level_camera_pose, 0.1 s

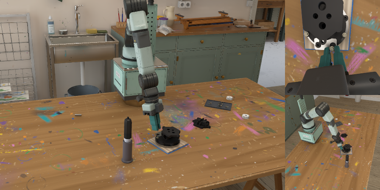R 89 713 1307, 20 97 -16, -62 0 -79, 11. Camera 775, 1 39 92, 100 -4 0
R522678577520597484438500421011

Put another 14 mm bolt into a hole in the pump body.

R522679576520597484438500421000
